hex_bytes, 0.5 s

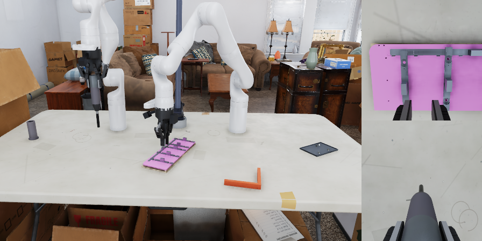R -363 258 1222, -1 100 1, -99 -1 17, 38. L -66 481 1131, 0 100 0, 42 0 91, 22. Camera 585, 0 33 94, 100 0 0

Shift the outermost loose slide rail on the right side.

800800800800800800ABB7FF6EC92A805800818BEE
